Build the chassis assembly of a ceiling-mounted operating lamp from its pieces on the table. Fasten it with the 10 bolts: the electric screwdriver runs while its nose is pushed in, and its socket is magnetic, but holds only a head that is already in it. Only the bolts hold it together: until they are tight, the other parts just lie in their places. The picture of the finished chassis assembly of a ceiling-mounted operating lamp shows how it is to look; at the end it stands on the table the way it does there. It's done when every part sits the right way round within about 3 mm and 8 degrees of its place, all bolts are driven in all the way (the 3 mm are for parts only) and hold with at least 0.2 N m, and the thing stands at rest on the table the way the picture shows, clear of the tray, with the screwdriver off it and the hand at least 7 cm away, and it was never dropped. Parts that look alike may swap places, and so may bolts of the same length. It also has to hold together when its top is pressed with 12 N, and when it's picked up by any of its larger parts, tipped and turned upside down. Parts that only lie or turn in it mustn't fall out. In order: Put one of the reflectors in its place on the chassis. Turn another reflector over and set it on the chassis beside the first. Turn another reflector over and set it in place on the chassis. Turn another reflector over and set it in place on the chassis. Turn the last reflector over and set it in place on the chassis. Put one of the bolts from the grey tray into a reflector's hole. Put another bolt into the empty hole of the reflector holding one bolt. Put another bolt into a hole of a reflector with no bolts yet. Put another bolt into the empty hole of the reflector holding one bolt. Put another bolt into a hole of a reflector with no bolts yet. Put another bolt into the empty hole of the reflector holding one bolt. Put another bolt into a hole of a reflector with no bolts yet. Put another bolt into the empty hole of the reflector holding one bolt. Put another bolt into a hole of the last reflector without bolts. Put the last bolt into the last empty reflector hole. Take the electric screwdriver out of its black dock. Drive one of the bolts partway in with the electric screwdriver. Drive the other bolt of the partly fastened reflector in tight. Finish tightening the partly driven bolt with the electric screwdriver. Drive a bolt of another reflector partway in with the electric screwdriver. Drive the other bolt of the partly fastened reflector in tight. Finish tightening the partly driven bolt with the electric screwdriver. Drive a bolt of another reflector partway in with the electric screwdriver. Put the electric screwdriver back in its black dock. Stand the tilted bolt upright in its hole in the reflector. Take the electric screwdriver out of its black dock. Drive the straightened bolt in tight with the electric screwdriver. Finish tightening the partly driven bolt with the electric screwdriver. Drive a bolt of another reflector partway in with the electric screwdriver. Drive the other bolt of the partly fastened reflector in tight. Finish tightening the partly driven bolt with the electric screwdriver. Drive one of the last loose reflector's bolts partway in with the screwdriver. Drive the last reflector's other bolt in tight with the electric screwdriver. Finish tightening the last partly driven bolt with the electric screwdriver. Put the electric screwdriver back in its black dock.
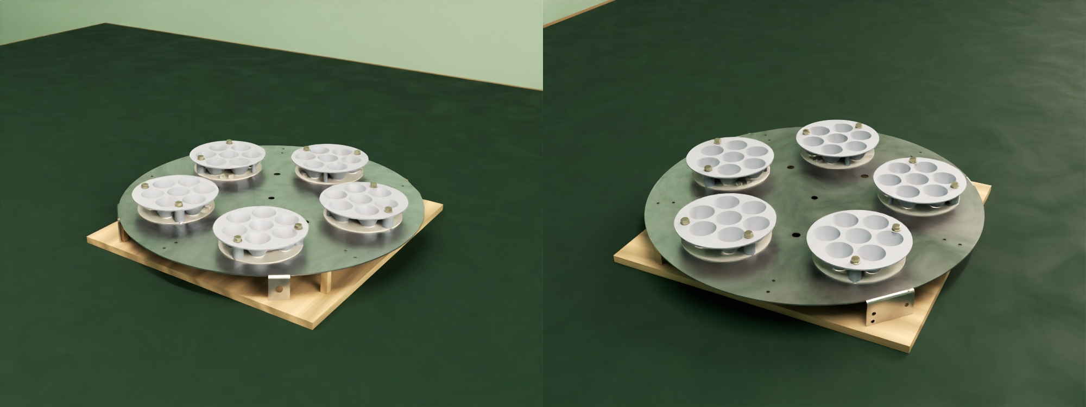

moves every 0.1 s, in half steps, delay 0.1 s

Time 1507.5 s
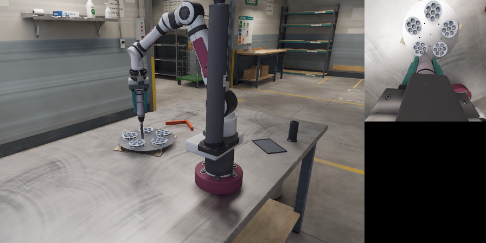C519 R458580517498599513598499518033

hold
hold
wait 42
R501500496
R501504492
